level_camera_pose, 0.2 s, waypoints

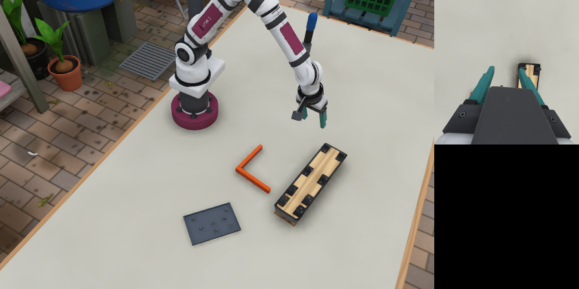R 308 868 806, 28 94 20, 75 -8 -65, 55. Camera 1764, 0 78 63, 100 -1 0
R577717451528594520575492435055

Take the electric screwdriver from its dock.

R577715465531593522575490434055
